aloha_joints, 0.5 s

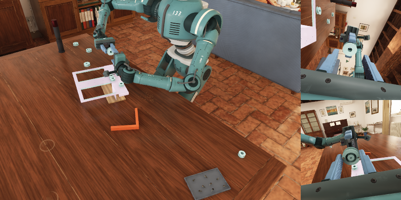R joints 81 69 -105 113 21 34 -133, 436 -117 976, 26 96 0, 96 -26 5, 40. L joints 48 22 -50 83 -47 64 10, 453 -57 977, -26 -97 1, -4 2 100, 57. Torso joints 338. Base. Camera 1012 867 1554, -51 -57 -64, -76 65 2
[0.844, 0.388, -0.881, 1.442, -0.820, 1.108, 0.174, 0.52, 1.406, 1.196, -1.841, 1.976, 0.368, 0.587, -2.314, 0.36, 0.338, 0.000, 0.000, 0.000]

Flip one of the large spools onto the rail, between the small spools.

[0.846, 0.377, -0.891, 1.450, -0.831, 1.088, 0.184, 0.52, 1.405, 1.196, -1.840, 1.977, 0.368, 0.586, -2.314, 0.34, 0.338, 0.000, 0.000, 0.000]
